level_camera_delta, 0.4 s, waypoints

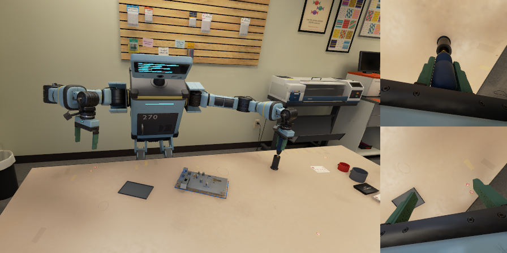R -453 500 927, -9 98 -15, -86 0 50, 110. L 589 578 1186, -1 100 0, -27 0 96, 34. Base. Camera 731, 3 38 92, 100 -7 0

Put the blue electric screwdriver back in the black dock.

R500500500 L500507501500500500466 B500500500
